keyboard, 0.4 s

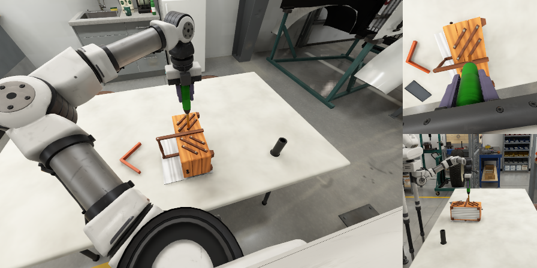R -58 345 480, 0 100 0, 97 0 26, 33. Base. Head -16 49. Camera 669, 0 76 66, 100 0 0

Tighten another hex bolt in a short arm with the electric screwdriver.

> a1 f1 w1 x10
